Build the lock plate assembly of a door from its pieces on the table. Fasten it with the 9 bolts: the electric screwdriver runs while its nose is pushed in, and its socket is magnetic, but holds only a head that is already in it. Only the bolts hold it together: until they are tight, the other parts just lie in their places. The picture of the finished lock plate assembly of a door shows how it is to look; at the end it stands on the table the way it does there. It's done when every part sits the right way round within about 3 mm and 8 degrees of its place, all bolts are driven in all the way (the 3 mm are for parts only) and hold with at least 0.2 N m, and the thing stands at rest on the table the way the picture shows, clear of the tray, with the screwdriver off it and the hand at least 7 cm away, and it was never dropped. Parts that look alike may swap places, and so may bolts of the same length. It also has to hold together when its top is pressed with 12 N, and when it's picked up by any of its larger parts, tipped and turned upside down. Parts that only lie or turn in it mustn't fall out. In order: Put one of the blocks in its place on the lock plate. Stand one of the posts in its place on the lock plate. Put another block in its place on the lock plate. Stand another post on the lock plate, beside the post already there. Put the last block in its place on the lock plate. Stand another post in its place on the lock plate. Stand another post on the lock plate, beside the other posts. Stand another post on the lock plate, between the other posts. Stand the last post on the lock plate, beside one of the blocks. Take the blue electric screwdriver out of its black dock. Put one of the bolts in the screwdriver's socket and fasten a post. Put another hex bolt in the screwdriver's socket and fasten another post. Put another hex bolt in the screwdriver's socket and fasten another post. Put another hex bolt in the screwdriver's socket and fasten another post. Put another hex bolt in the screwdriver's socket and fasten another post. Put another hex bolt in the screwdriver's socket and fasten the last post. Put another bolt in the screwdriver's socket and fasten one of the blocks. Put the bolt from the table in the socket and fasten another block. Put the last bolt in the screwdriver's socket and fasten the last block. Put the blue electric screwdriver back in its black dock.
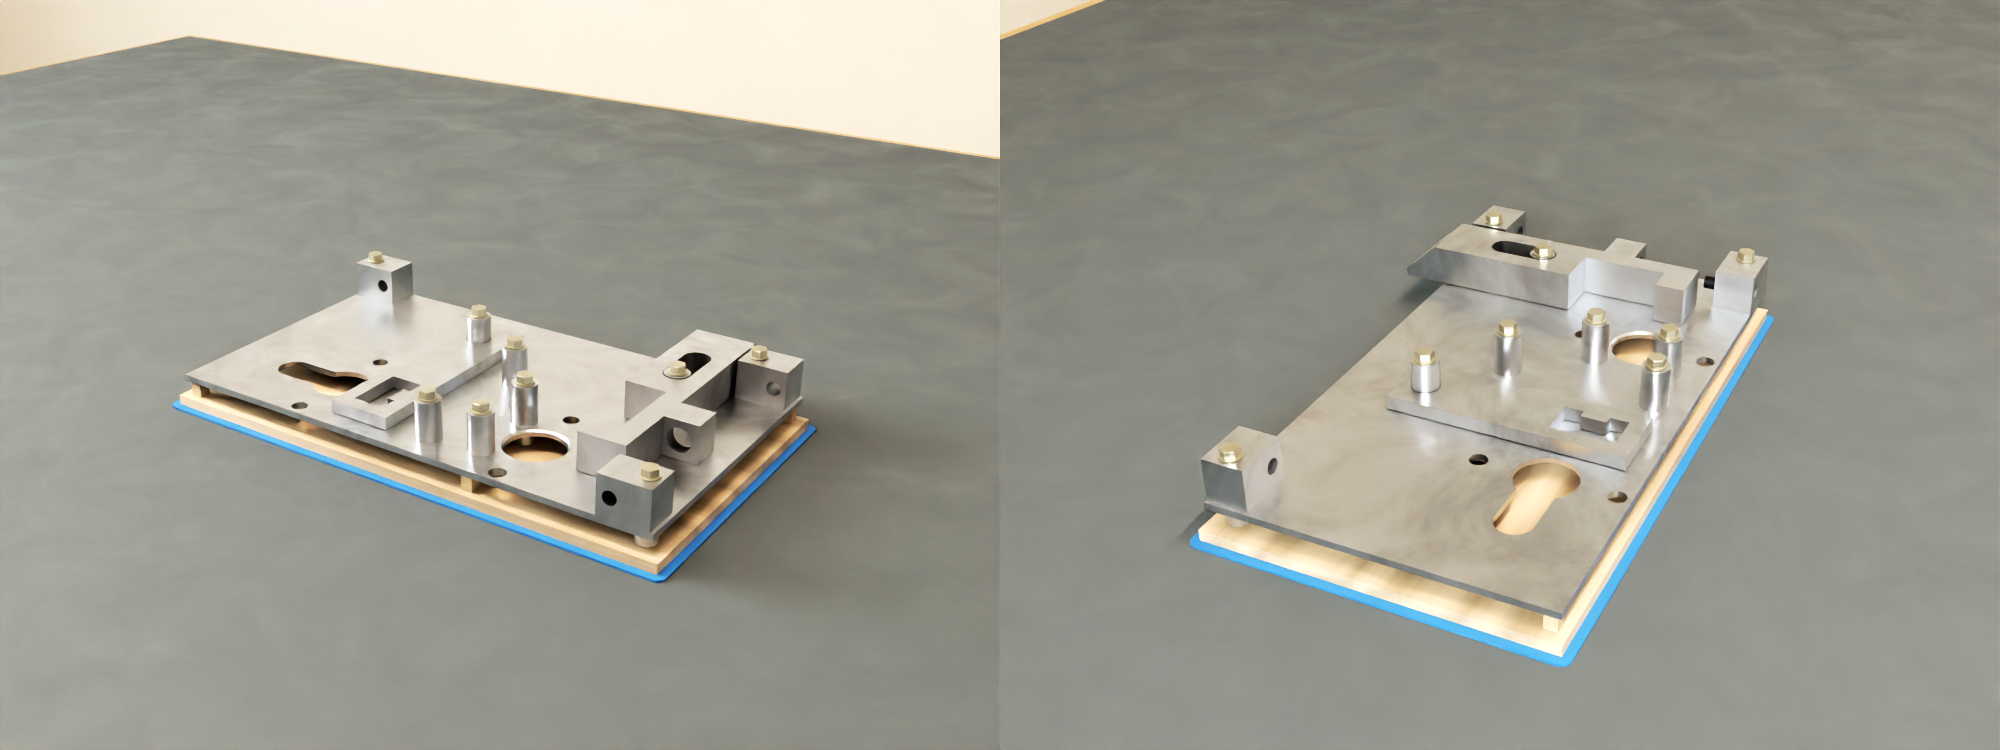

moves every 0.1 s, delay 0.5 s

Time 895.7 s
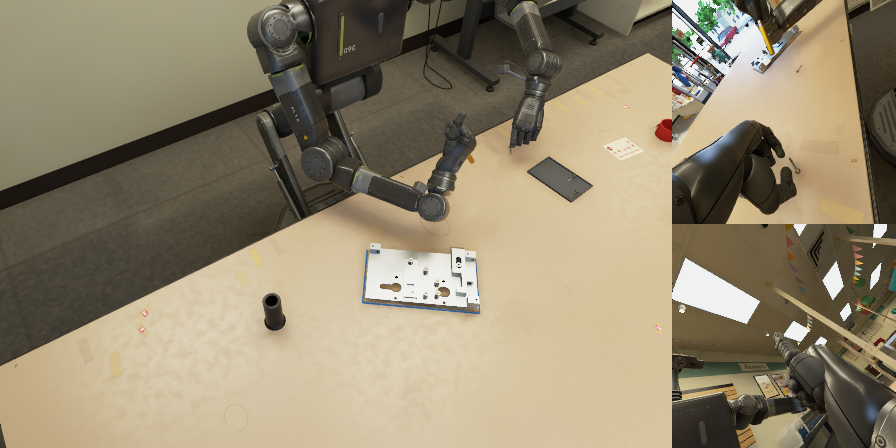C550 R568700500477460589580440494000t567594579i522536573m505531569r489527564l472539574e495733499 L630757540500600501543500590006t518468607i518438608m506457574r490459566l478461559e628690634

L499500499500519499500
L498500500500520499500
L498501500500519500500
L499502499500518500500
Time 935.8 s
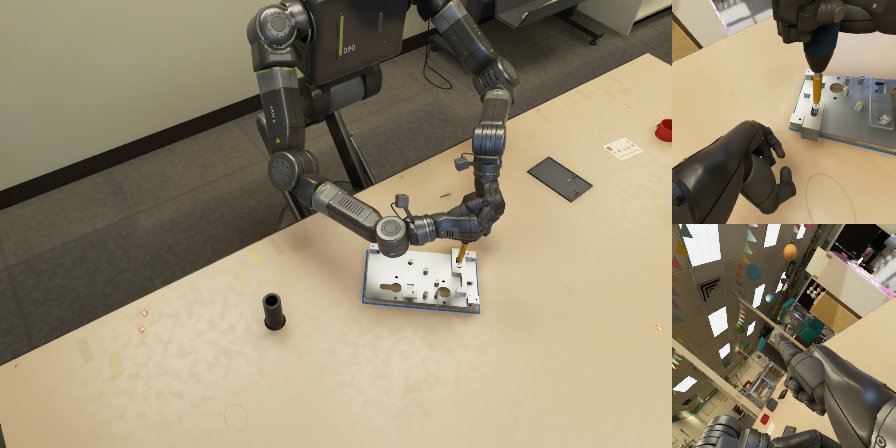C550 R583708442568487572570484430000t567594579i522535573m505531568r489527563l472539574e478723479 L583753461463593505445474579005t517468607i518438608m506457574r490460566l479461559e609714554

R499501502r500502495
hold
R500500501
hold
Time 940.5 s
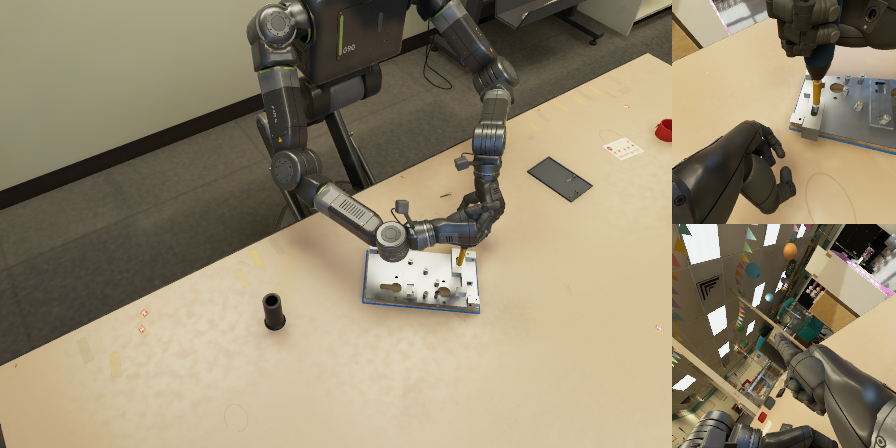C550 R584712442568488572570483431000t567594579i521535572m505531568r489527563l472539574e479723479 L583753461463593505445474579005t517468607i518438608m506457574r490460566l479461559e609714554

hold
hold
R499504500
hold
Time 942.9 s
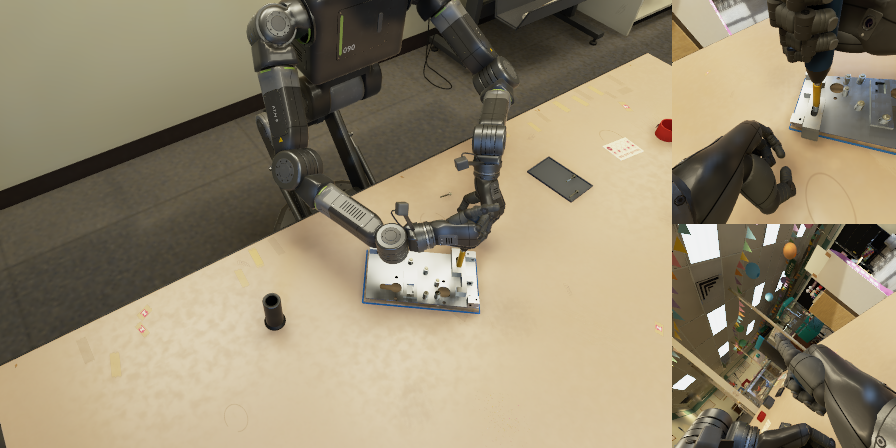C550 R584713442568488572570484431000t567594579i521535572m505531568r489527563l472539574e479723480 L583753461463593505445474579005t517468607i518438608m506457574r490460566l479461559e609714554

hold
Re542517535
R499503500
R499504500
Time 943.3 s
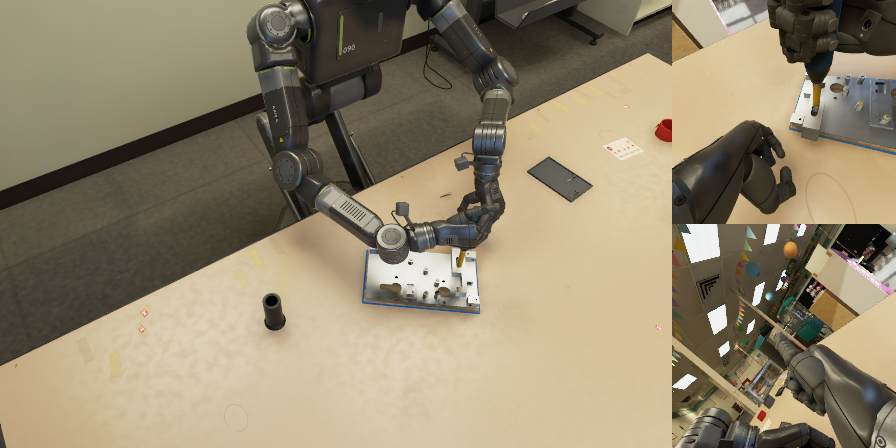C550 R584713442568488572570484431000t567594579i521535572m505530568r489526563l473539574e480723479 L583753461463593505445474579005t517468607i518438608m506457574r490460566l479461559e609714554

R499500501r499502494
R499495500
R499493500
R498491501
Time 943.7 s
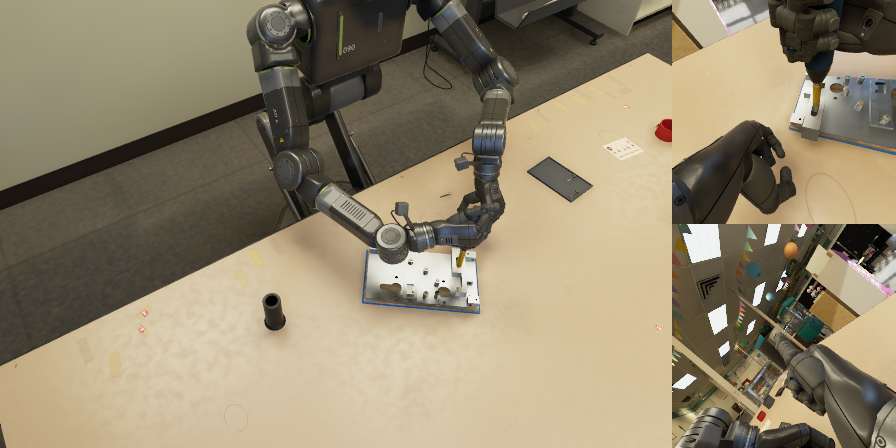C550 R584712442568489573570482431000t567594579i521535572m505530568r489526563l473539574e483725482 L583753461463593505445474579005t517468607i518438608m506457574r490460566l479461559e609713554

R498488501
R499491502
hold
hold
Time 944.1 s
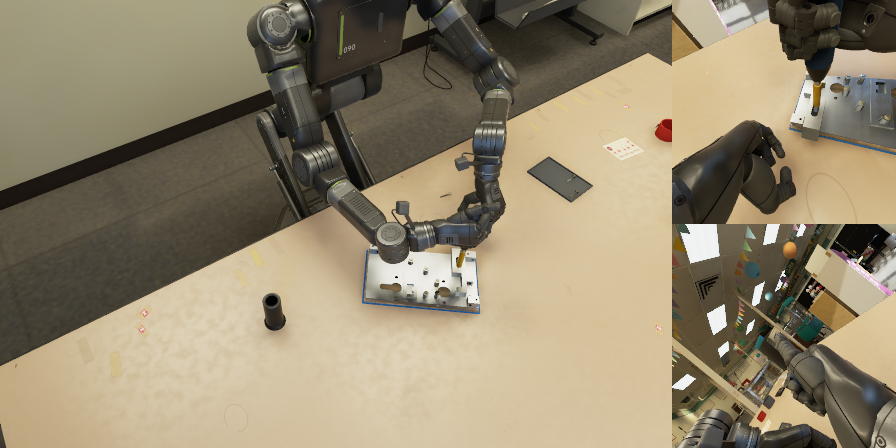C550 R584712442568488572570484431000t567594579i521535572m505530567r489526562l473539574e490728488 L583753461463593505445474579005t517468607i518438608m506457574r490460566l479461559e609713554

hold
hold
hold
hold
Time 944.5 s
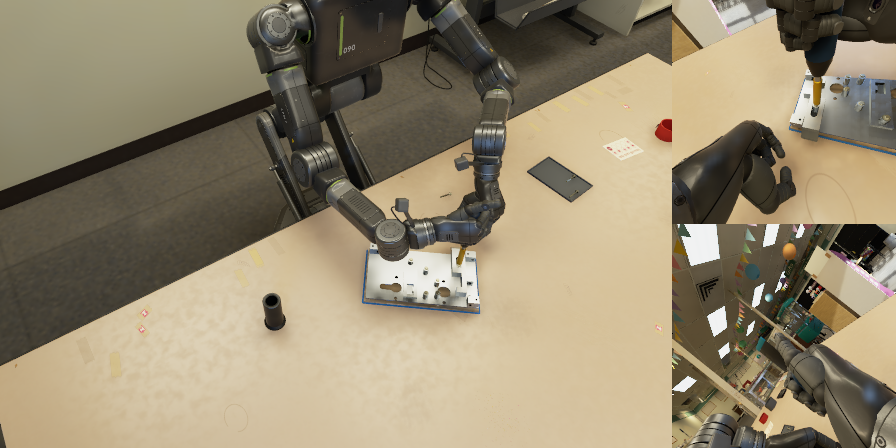C550 R583709442569487572570484430000t567594579i521535572m505530567r489526562l473539574e489728488 L583753461463593505445474579005t517468607i518438608m506457574r490460566l479461559e609713554

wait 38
R499495505499499500500 L504499504500500499500
R498490511499498499500 L512498509
R497485518499496497500 L521498514500500498500
R497481524499494496500e493505502 L527498518
R495479529499492494500e489505500 L533498521499500498500
R492477533499490492500e488504499 L539498524499500497500
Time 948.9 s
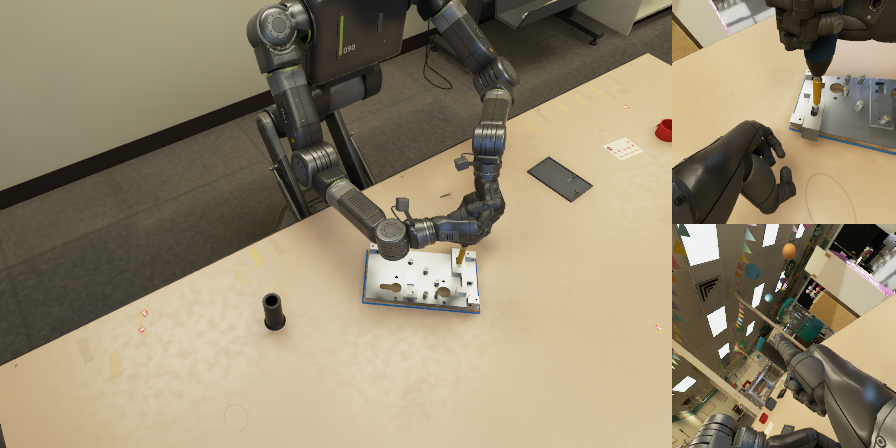C550 R584710442569487572570484430000t567594579i521535572m505530567r489526562l473539574e489728488 L583753461463593505445474579005t517468607i518438608m506457574r490460566l479461559e609713554

R490479536500487490500 L543497527500501496500
R488483536500485489500e496502502 L545496529500501496500
R487488532500484489500 L545497529499500496500
R485491527501484489500e503500501 L545500529499500496500
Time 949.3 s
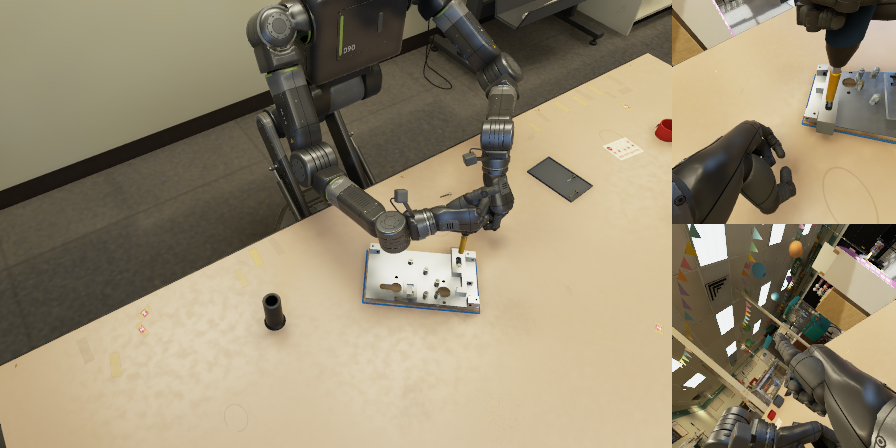C550 R582703450563485576574480435000t567594579i521535572m505530567r489526562l473539574e486731490 L593753467465594505444475579005t517468607i518438608m506457574r490460566l479461559e616713562

R486494524502484489500 L543500528499500495500
R486497522502485489500 L544499529499500494500e514487530
R487498521502485489500 L544498529500500494500
R488500520502484489500 L544498529500500493500
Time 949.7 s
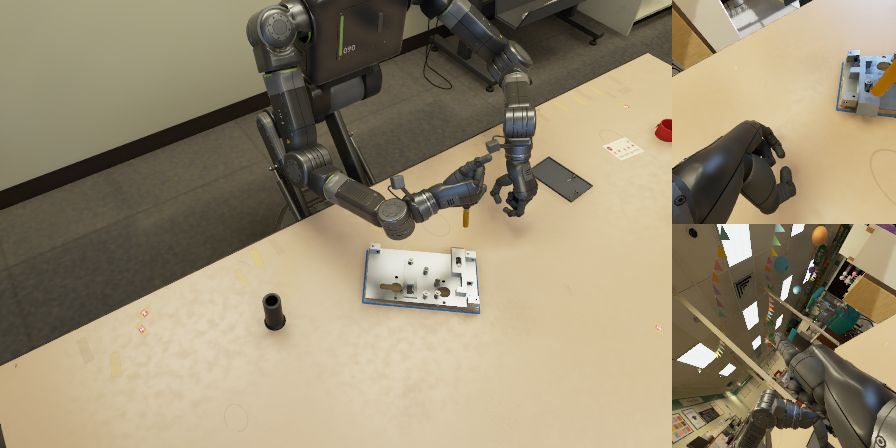C550 R577696465545477586581469450000t567594579i521535572m505530567r489526562l473539574e484732491 L612752478470595504444479580005t517468607i518438608m506457574r490460566l479461559e624711576

R490502519502483490500 L544499528499500493500
R492504519503484490500 L543499527499500492500
R494505523503484491500e514497504 L542500526499500492500
R496507528503485492500e509498503 L539502523499500492500
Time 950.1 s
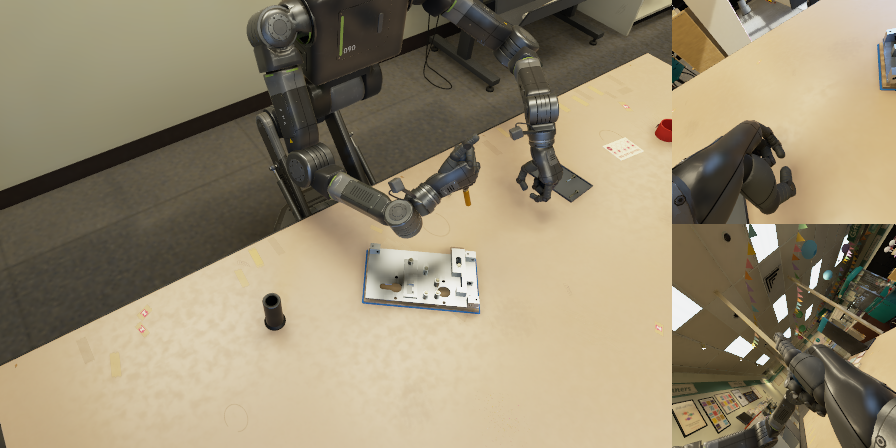C550 R571694475521469593584457467000t567594579i521535572m505530567r489526562l473539574e488732494 L631753490477597503442484580005t517468607i518438608m506457574r490460566l479461559e630706589

R498508531502488493500e504499503 L534506520499499492500
R501507530501493495500e501502504 L526510516499499492500
R503505525500497497500 L516513511
R503503520500499499500e499504504 L506516506500500497500
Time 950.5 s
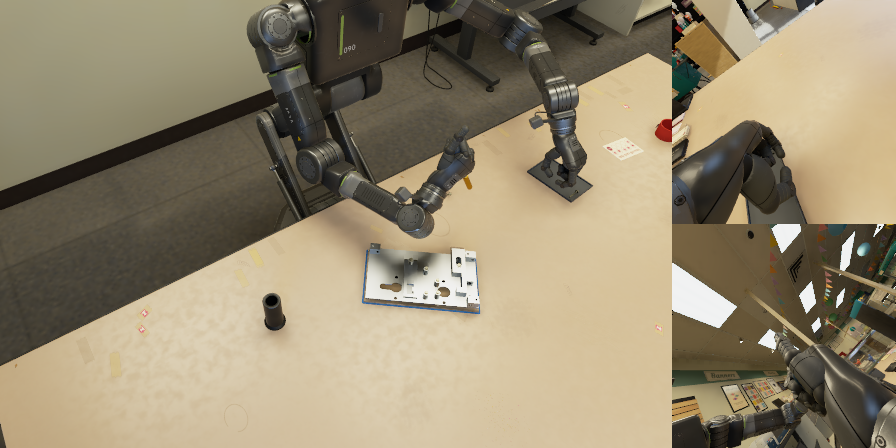C550 R567695482497464593583448482000t567594579i521535572m505530567r489526562l473539574e493732496 L648753500486599502441490580005t517468607i518438608m506457574r490460566l479461559e632703597

R502501514 L500512502
L498506500
hold
hold
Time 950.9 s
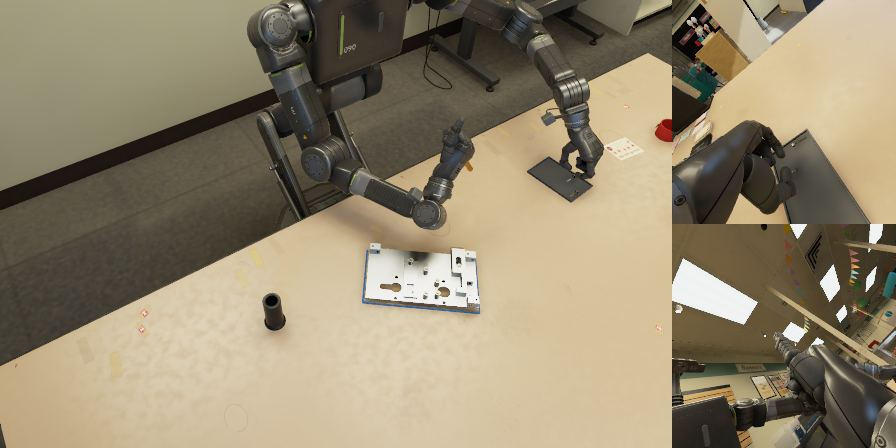C550 R566699496478461589580440494000t567594579i521535572m505530567r489526562l473539574e495733498 L664757509498600500440499580005t517468607i518438608m506457574r490460566l479461559e632701605

hold
R498498500500500499500
hold
hold
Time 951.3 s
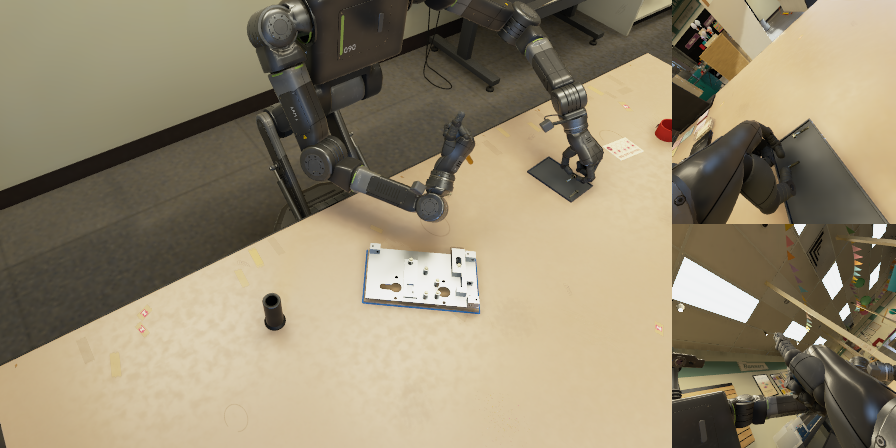C550 R567700500477461589580440494000t567594579i521535572m505530567r489526562l473539574e494733499 L665761510500600500440500580005t517468607i518438608m506457574r490460566l479461559e632702605

hold
hold
R499498501
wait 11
L499499501500501500500
L499502502500504500500
L499504503500507500500
L499505502
L499504501
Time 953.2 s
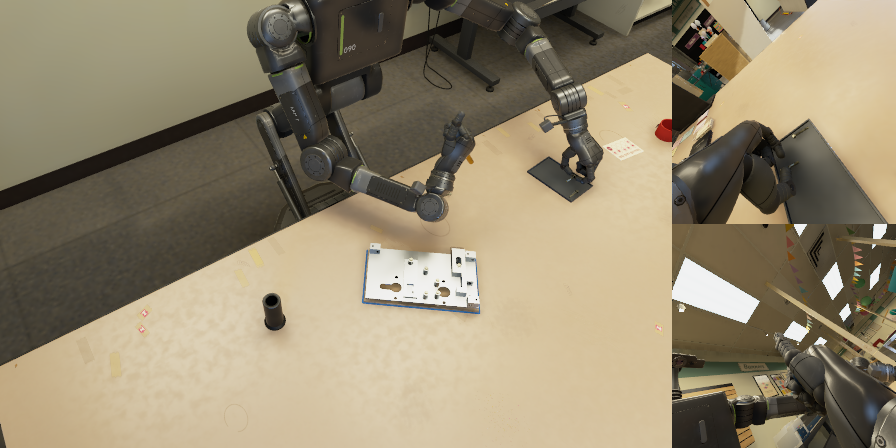C550 R567699500477461589580440494000t567594579i521535572m505530567r489526562l473539574e494733499 L665761510500600500440500580005t517468607i518438608m506457574r490460566l479461559e632702605

L498503500
L499502500
L499502500
hold
